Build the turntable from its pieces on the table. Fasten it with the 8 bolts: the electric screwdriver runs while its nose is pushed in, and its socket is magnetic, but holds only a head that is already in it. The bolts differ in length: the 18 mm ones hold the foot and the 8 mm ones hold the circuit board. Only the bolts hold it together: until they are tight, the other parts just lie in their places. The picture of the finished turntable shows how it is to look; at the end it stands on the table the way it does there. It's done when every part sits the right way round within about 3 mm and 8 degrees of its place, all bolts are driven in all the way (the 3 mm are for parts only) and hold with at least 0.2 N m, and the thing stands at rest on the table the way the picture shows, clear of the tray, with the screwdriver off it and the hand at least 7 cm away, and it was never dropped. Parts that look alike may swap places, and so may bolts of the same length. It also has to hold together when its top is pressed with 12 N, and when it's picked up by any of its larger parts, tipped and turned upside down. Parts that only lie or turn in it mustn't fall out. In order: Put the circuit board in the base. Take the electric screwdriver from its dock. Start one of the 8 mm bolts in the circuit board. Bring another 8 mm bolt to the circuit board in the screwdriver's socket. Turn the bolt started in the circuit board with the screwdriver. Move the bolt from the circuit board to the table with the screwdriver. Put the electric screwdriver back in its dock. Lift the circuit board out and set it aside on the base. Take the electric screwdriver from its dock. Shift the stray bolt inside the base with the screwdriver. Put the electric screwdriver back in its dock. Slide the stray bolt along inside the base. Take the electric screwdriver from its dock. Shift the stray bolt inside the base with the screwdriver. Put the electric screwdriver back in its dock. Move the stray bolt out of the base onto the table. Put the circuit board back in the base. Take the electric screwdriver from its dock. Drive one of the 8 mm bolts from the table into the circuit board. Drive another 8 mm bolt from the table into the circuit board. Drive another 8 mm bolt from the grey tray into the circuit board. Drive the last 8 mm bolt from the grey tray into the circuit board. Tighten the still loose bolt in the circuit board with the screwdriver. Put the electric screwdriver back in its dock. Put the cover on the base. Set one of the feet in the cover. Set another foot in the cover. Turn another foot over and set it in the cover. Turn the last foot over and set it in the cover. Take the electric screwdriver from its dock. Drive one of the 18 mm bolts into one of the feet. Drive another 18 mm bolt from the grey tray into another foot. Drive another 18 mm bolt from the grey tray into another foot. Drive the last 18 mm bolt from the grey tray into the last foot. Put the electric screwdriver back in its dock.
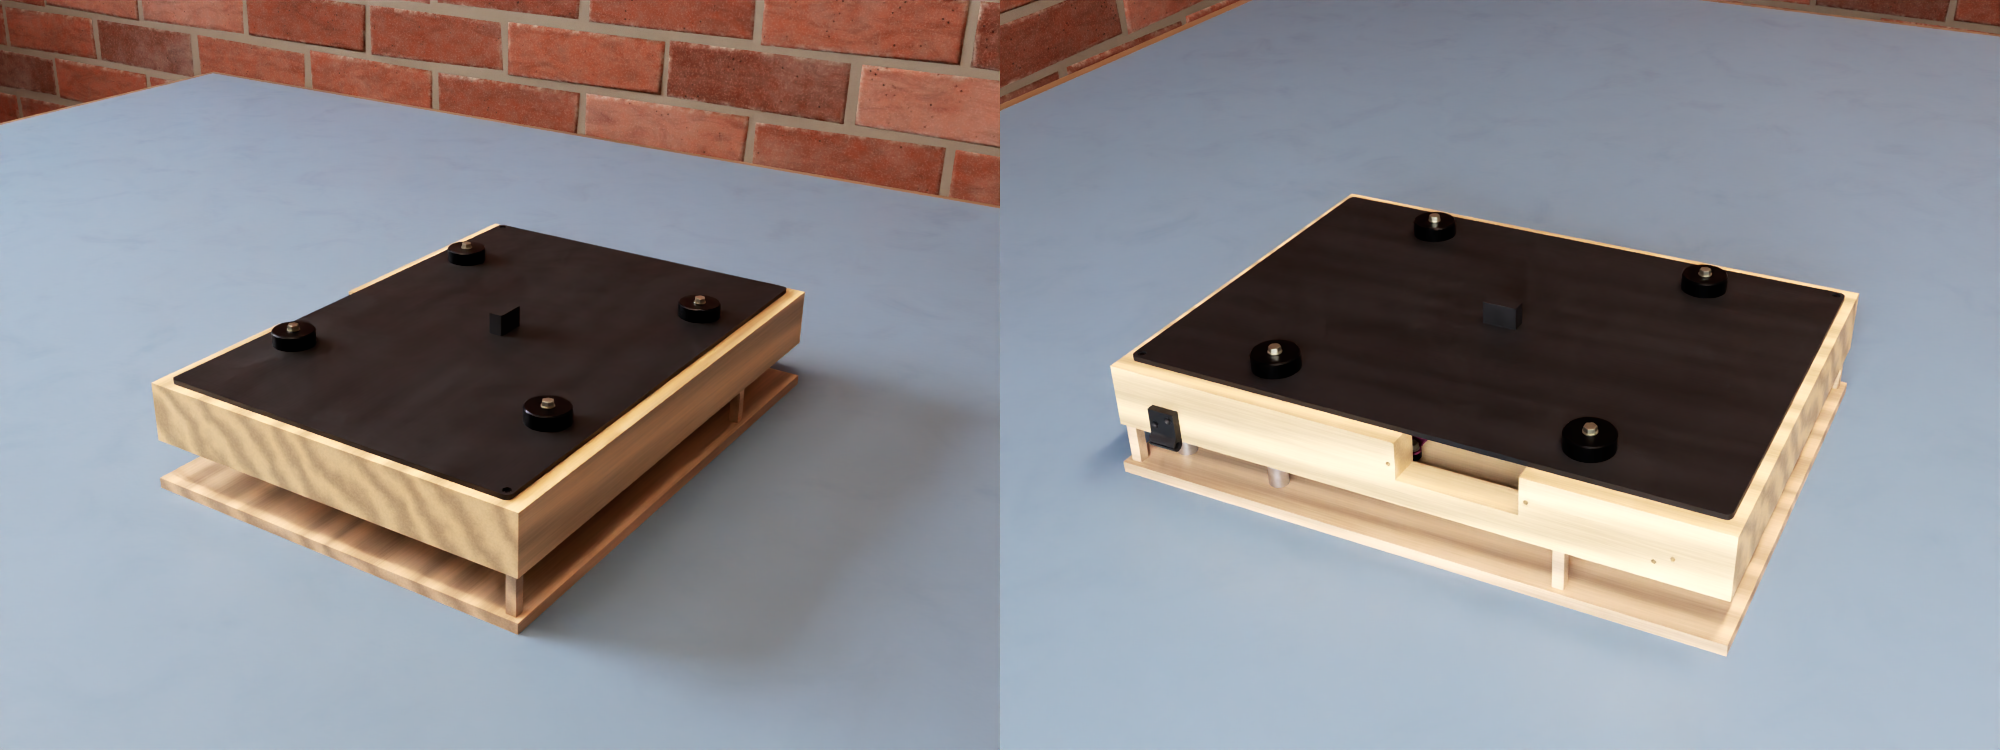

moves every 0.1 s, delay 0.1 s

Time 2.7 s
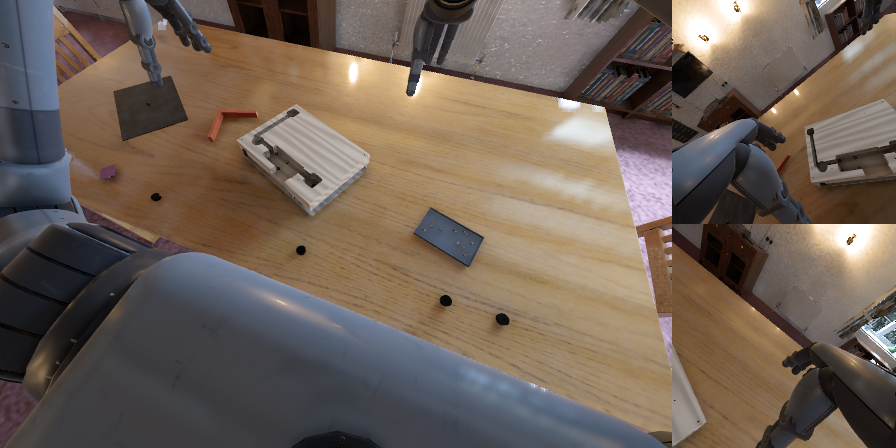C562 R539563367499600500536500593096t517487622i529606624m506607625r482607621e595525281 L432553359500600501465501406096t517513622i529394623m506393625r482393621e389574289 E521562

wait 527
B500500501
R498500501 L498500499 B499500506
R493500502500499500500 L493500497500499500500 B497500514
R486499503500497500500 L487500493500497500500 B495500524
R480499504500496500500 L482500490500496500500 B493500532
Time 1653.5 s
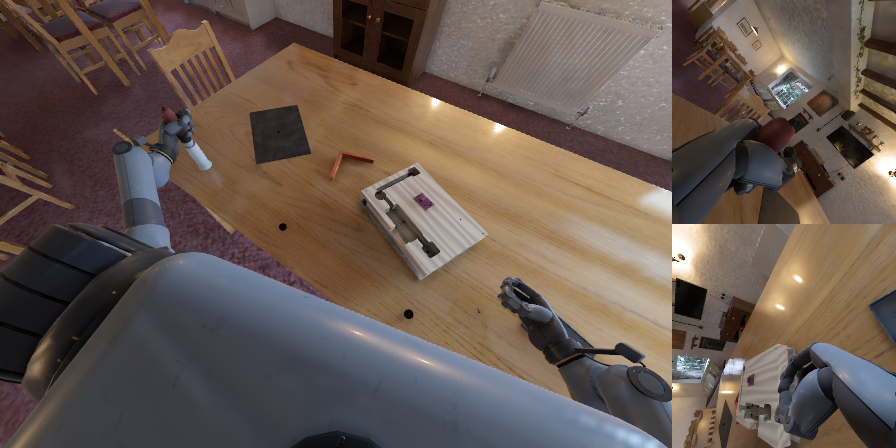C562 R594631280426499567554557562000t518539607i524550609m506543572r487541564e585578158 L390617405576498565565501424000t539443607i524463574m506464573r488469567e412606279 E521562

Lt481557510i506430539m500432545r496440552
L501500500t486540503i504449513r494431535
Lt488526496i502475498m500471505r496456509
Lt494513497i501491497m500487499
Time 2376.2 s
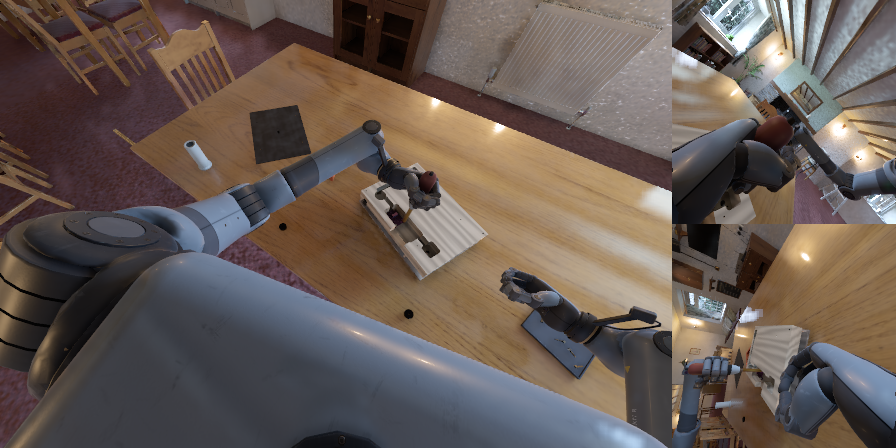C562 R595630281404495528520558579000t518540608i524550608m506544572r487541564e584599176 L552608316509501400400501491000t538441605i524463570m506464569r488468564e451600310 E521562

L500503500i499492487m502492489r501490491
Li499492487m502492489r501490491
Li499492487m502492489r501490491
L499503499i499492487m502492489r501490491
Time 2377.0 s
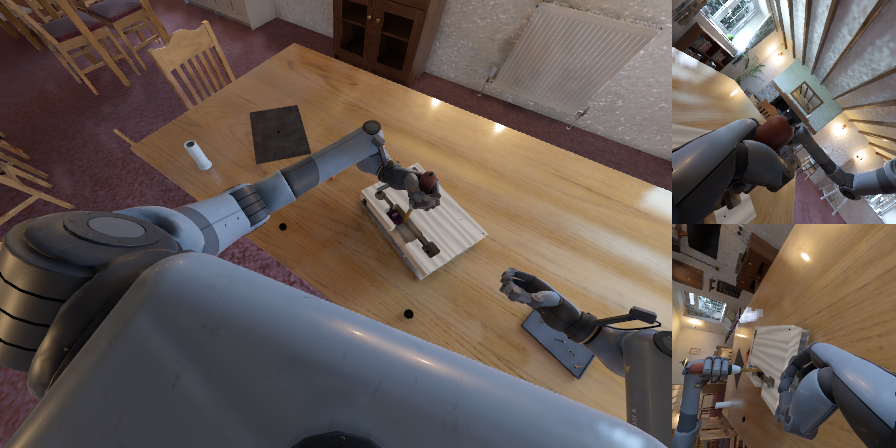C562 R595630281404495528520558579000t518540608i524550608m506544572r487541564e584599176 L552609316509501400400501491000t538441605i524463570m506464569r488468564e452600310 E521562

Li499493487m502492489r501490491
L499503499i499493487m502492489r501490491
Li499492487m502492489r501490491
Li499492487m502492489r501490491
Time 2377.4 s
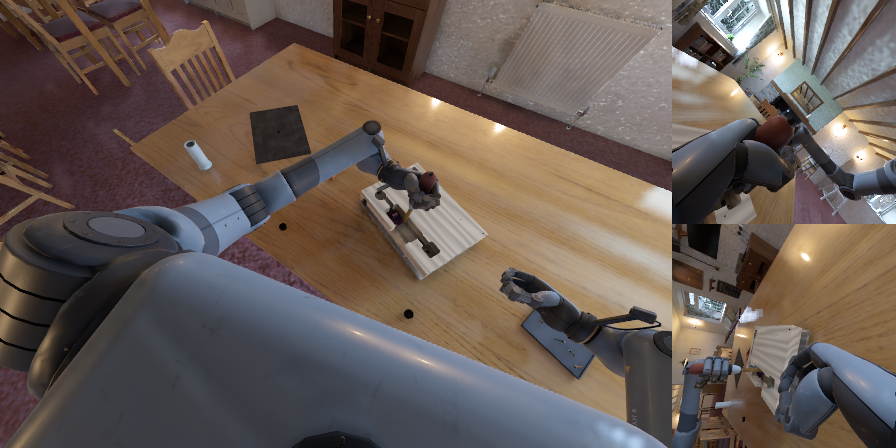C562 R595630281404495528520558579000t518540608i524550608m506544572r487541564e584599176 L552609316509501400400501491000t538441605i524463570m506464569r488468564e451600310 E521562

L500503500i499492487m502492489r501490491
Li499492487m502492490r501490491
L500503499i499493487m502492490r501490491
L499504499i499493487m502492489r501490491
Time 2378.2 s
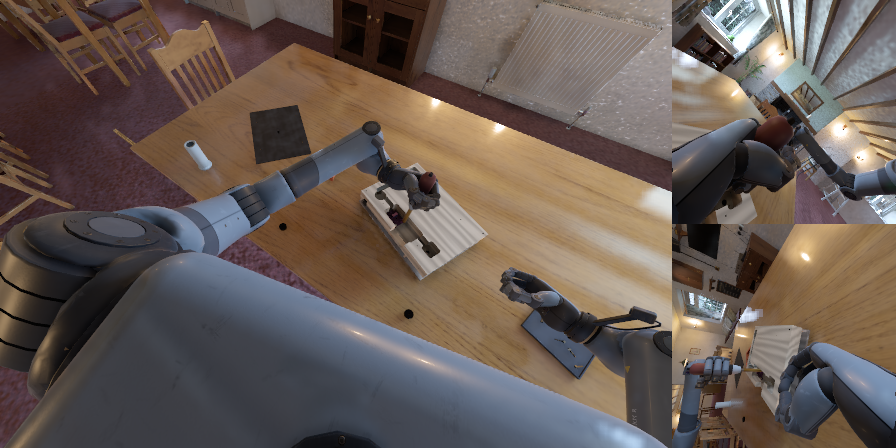C562 R595630281404495528520558579000t518540608i524550608m506544572r487541564e584599176 L552609316509501400400501491000t538441605i524463570m506464570r488468564e451600310 E521562

Li499493487m502492489r501490490
Li499493487m502492489r501490490
Li499493487m502492489r501490491
Li499493487m502492489r501490491
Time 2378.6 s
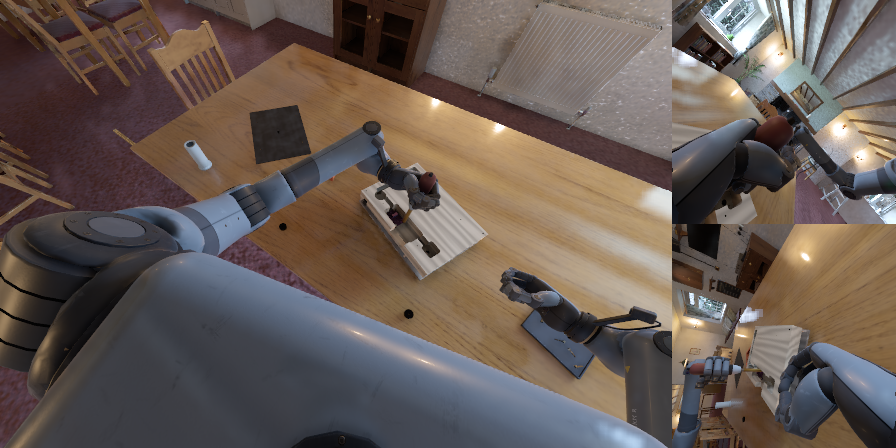C562 R595630281404495528520558579000t518540608i524550608m506544572r487541564e584599176 L552609316509501400400501491000t538441605i524463570m506464570r488468564e452600310 E521562

Li499493487m502492489r501490491
Li499493487m503492489r501490490
Li499493487m503492489r501490490
Li499493487m503493489r501490490
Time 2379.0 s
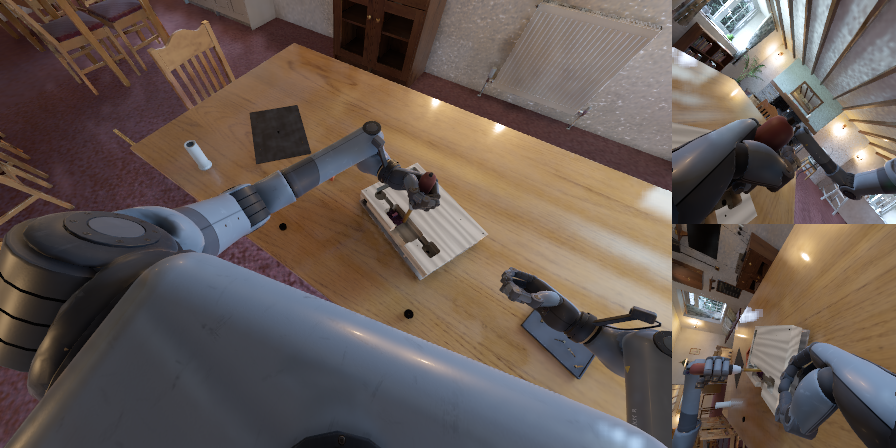C562 R595630281404495528520558579000t518540608i524550608m506544572r487541564e584599176 L552609316509501400400501491000t538441605i524463570m506464570r488468564e452600310 E521562

Li499493487m503493488r501490491
Li499493487m503492488r501490491
Li499493487m503492489r501490491
Li499493487m503492489r501490491
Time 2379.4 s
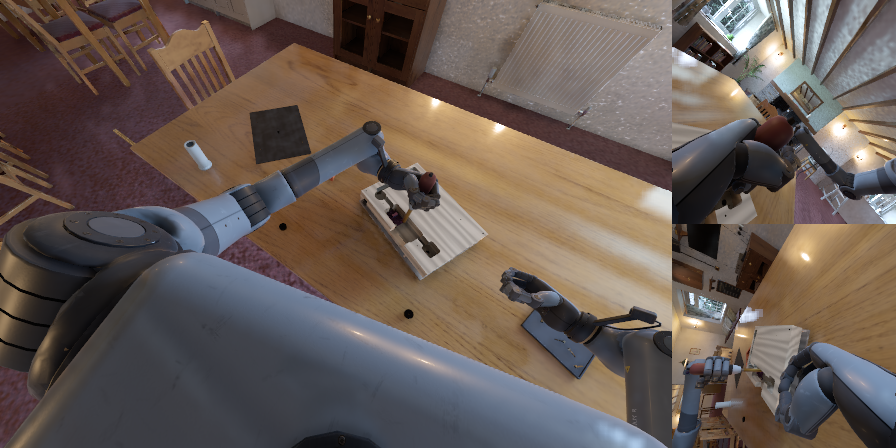C562 R595630281404495528520558579000t518540608i524550608m506544572r487541564e584599176 L552609316509501400400501491000t538441605i524463570m506464569r488468564e452600310 E521562

Li499493487m503492489r501490491
Li499493487m503492489r501490491
Li499493487m503492489r501490491
Li499493487m503492489r501490491
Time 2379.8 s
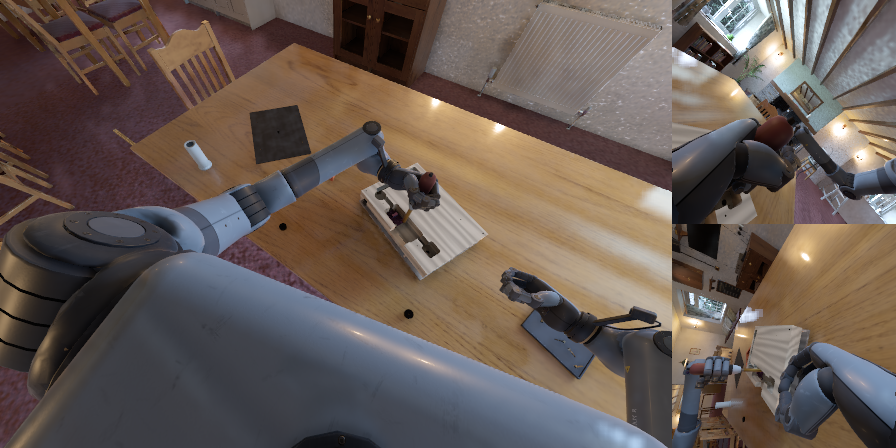C562 R595630281404495528520558579000t518540608i524550608m506544572r487541564e584599176 L552609316509501400400501491000t538441605i524463570m506464569r488468564e452600310 E521562

Li499493487m503492489r501490491
Li499493486m503492489r501490491
Li499493486m503492489r501490491
Li499493486m503492489r501490491
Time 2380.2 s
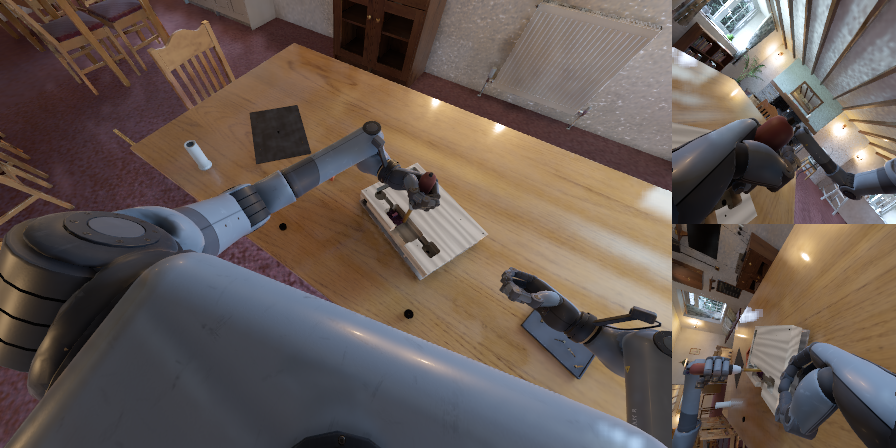C562 R595630281404495528520558579000t518540608i524550608m506544572r487541564e584599176 L552609316509501400400501491000t538441605i524463570m506464569r488468564e452600310 E521562

Li499493487m503492489r501490491
Li499493487m503492489r501490491
Li499493487m503492489r501490491
Li499493487m503492489r501490491
Li499493487m503492489r501490491
Li499493487m503492489r501490491
Li499493487m503492489r501490491
Li499493487m503492489r501490491
Li499493487m503492489r501490491
Li499493487m503492489r501490491
Li499493487m503492489r501490491
Li499493487m503492489r501490491
Li499493487m503492489r501490491
Li499493487m503492489r501490491
Li499493487m503492489r501490491
Li499493487m503492489r501490491
Li499493487m503492489r501490491
Li499493487m503492489r501490491
Li499493487m503492489r501490491
Li499493487m503492489r501490491
Li499493487m503492489r501490491
Li499493487m503492489r501490491
Li499493487m503492489r501490491
Li499493487m503492489r501490491
Li499493487m503492489r501490491
Li499493487m503492489r501490491
Li499493487m503492489r501490491
Li499493487m503492489r501490491
Li499493487m503492489r501490491
Li499493487m503492489r501490491
Li499493487m503492489r501490491
Li499493487m503492489r501490491
Li499493487m503492489r501490491
Li499493487m503492489r501490491
Li499493487m503492489r501490491
Li499493487m503492489r501490491
Li499493487m503492489r501490491
Li499493487m503492489r501490491
Li499493487m503492489r501490491
Li499493487m503492489r501490491
Li499493487m503492489r501490491
Li499493487m503492489r501490491
Li499493487m503492489r501490491
Li499492487m503492489r501490491
Li499492487m503492489r501490491
Li499493487m503492489r501490491
Li499493487m503492489r501490491
Li499493487m503492489r501490491
Li499492487m503492489r501490491
Li499492487m503492489r501490491
Li499493487m503492489r501490491
Li499493487m503492489r501490491
Li499493487m503492489r501490491
Li499492487m503492489r501490491
Li499492487m503492489r501490491
Li499493487m503492489r501490491
Li499493487m503492489r501490491
L500502500i499493487m503492489r501490491
L500501501i499492487m503492489r501490491
L500499501i499492487m503492489r501490491
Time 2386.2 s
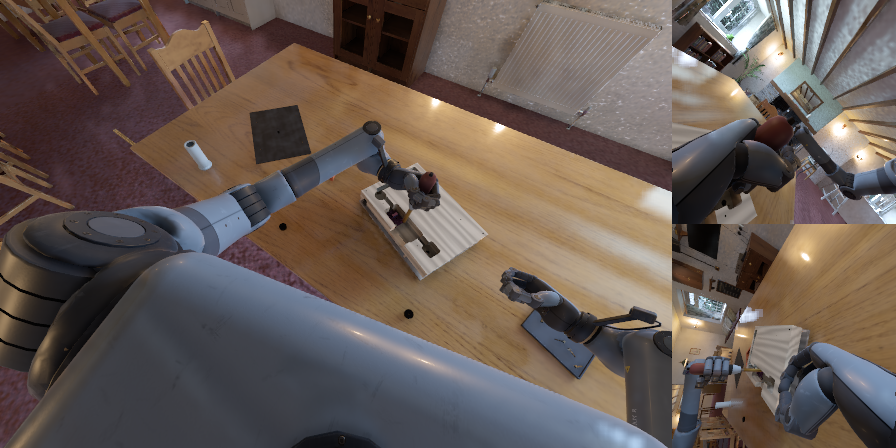C562 R595630281404495528520558579000t518540608i524550608m506544572r487541564e584599176 L552609316509501400400501491000t538441605i524463570m506464569r488468564e452600310 E521562

L499496502i499493487m503492489r501490491
L498491502i499493487m503492489r501490491
L498484501i499492487m503492489r501490491
L498478500i499492487m503492489r501490490
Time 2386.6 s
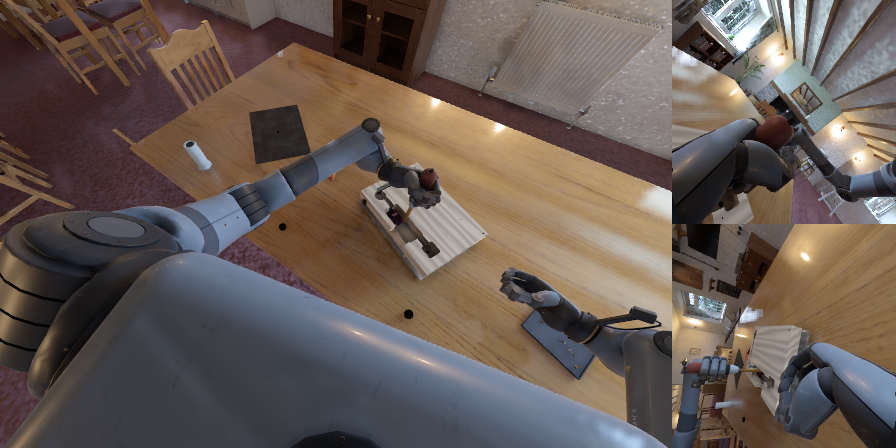C562 R594630281404495528520558579000t518540608i524550608m506544572r487541564e584599176 L551605316509499400400500491000t538441605i524463570m506464569r488468564e450599310 E521562

L499473499i499493487m503492488r501490490
L502475497501500503500i499493487m503492488r501490490
L505481493502500507500i499492487m503492489r501490491
L509493489503500510500i499492487m503492489r501490491
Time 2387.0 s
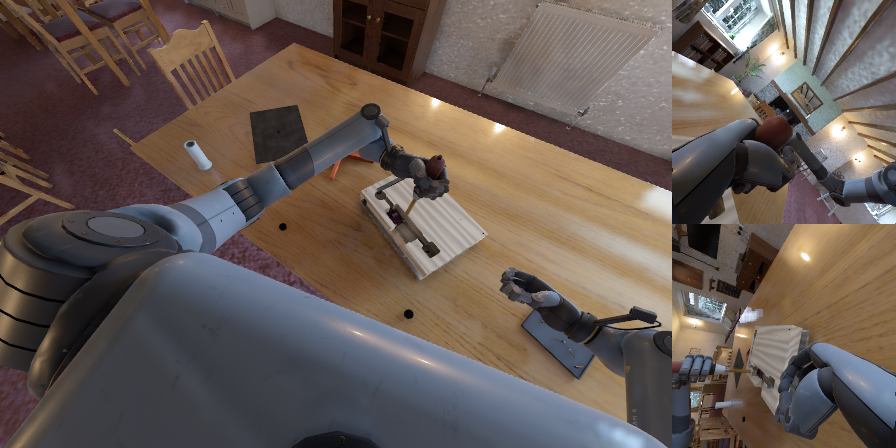C562 R595630281404495528520558579000t518540608i524550608m506544572r487541564e584599176 L552595315509500400401495491000t538441605i524463570m506464569r488468564e448597313 E521562

L512507485504500513500i499492487m503492489r501490491
L510515485504500513500i499493487m503492489r501490491
L505517490503500509500i499493487m503492489r501490491
L501514495502500504500i499492487m503492489r501490491
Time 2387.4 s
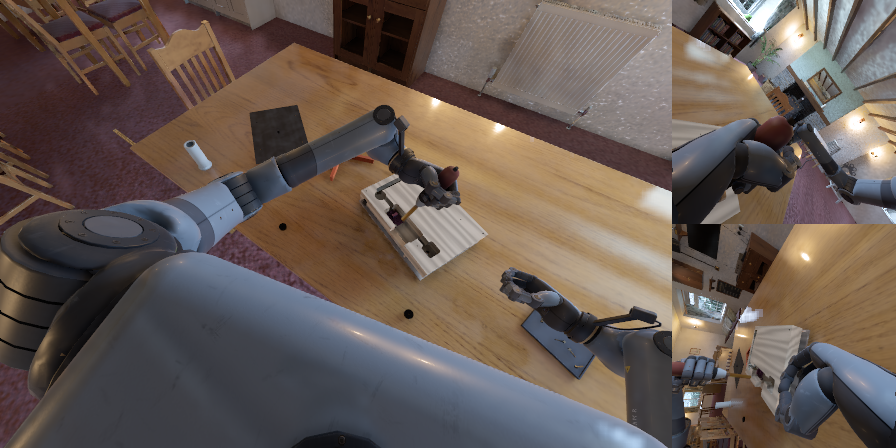C562 R594630281404495528520558579000t518540608i524550608m506544572r487541564e584599176 L556600309508506400403478491000t538441605i524463570m506464569r488468564e448595314 E521562

L499509499i499492487m503492489r501490491
L499505500i499492487m503492489r501490491
Li499493487m503492489r501490491
L500499500502500501500i499493487m503492489r501490491
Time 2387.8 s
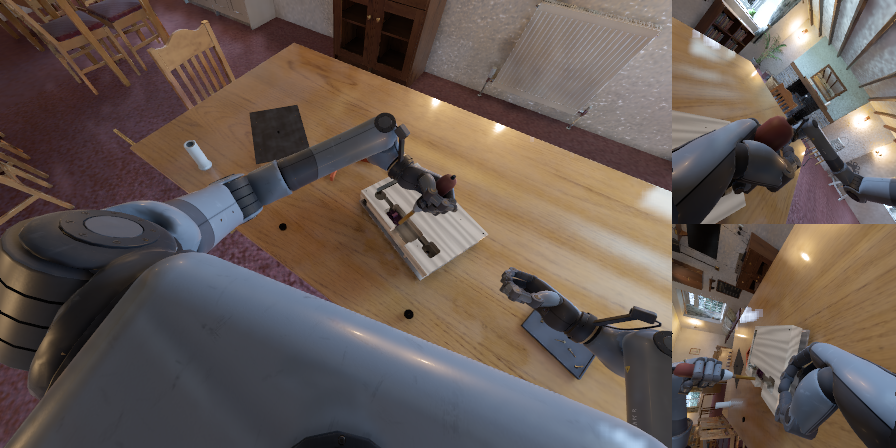C562 R595630281404495528520558579000t518540608i524550608m506544572r487541564e584599176 L556603309508506400403478491000t538441605i524463570m506464569r488468564e448596314 E521562

Li499492487m503492489r501490491
L500499500501500500500i499492487m503492489r501490491
Li499492487m503492489r501490490
Li499493487m503492489r501490490
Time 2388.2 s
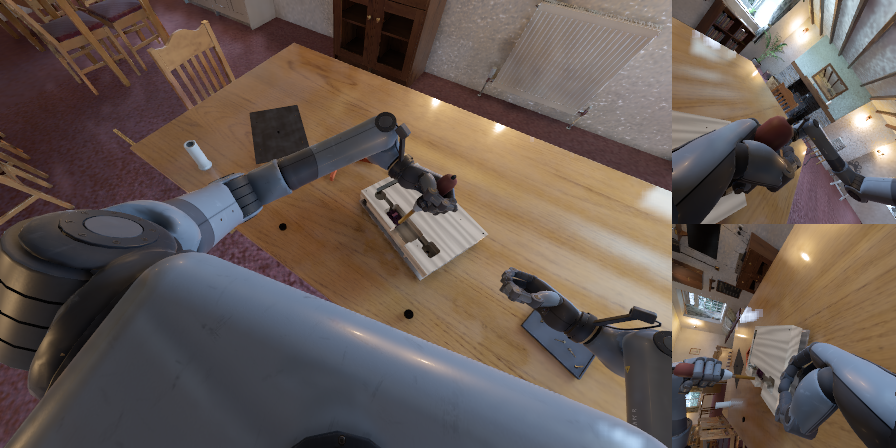C562 R595630281404495528520558579000t518540608i524550608m506544572r487541564e584599176 L556603309508507401403477491000t538441605i524463570m506464569r488468564e448596314 E521562

Li499493487m503492489r501490490
Li499492487m503492489r501490491
Li499492487m503492489r501490491
Li499492487m503492489r501490491
Li499492487m503492489r501490491
Li499492487m503492489r501490491
Li499492487m503492489r501490491
Li499492487m503492489r501490491
Li499492487m503492489r501490491
Li499492487m503492489r501490490
Li499492487m503492489r501490490
Li499492487m503492489r501490490
Li499492487m503492489r501490491
Li499492487m503492489r501490491
Li499492487m503492489r501490491
Li499492487m503492489r501490491
Li499492487m503492489r501490491
Li499492487m503492489r501490491
Li499492487m503492489r501490491
Li499492487m503492489r501490491
Li499492487m503492489r501490490
Li499492487m503492489r501490490
Li499492487m503492489r501490490
Li499492487m503492489r501490491
Li499492487m503492489r501490491
Li499492487m503492489r501490491
Li499492487m503492489r501490491
Li499492487m503492489r501490491
L499500500i499492487m503492489r501490491
L499501500i499492487m503492489r501490491
L498503500i499492487m503492489r501490491
L497506500i499492487m503492489r501490490e498499501
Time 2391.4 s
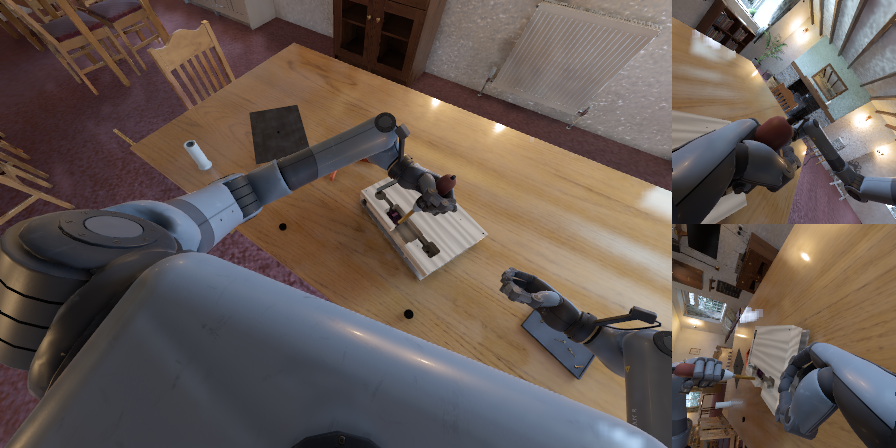C562 R595630281404495528520558579000t518540608i524550608m506544572r487541564e584599176 L556604309508507401403477491000t538441605i524463570m506464569r488468564e448596314 E521562

L497509500i499492487m503492489r501490490
L498507500i499492487m503492489r501490490
L499505500i499492487m503492489r501490491
L499503500i499492487m503492489r501490491
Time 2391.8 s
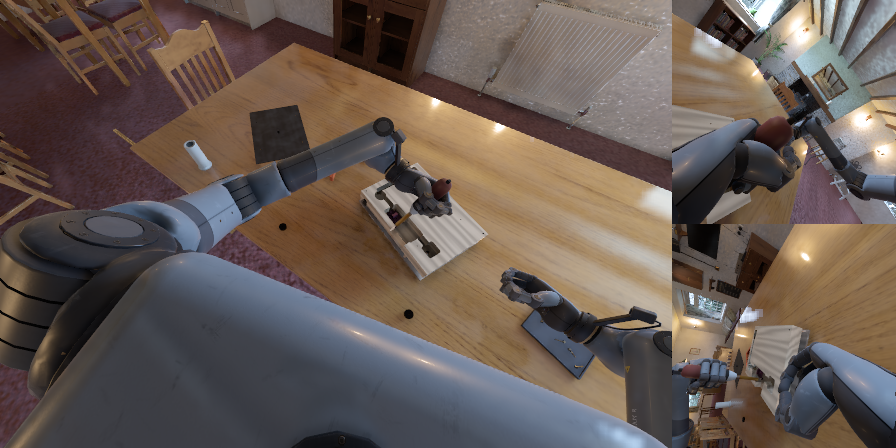C562 R595630281404495528520558579000t518540608i524550608m506544572r487541564e584599176 L555607309508507401403477491000t538441605i524463570m506464569r488468564e447596313 E521562

L500503500i499492487m503492489r501490491
L500503500i499492487m503492489r501490491
L500503500i499492487m503492489r501490491
L500502500i499492487m503492489r501490491
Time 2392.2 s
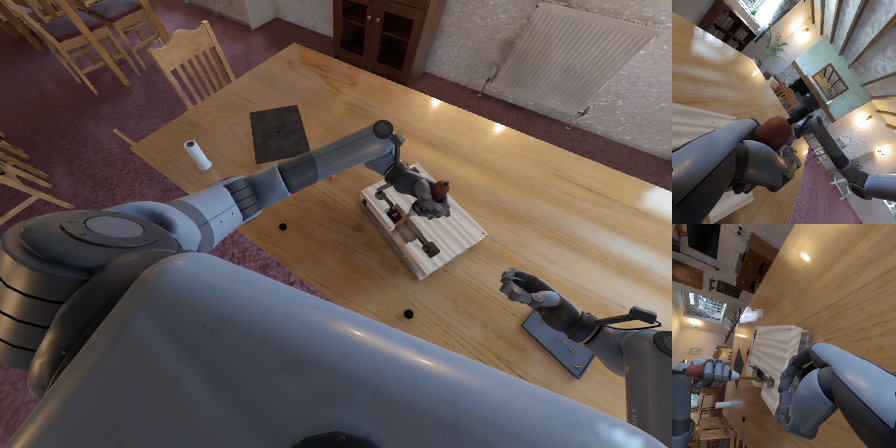C562 R595630281404495528520558579000t518540608i524550608m506544572r487541564e584599176 L555609309508507401403477491000t538441605i524463570m506464569r488468564e448597313 E521562

L499501500i499492487m503492489r501490491
L497501500i499492487m503492489r501490491
L496502501i499492487m503492489r501490490
L496502501i499492487m503492489r501490490
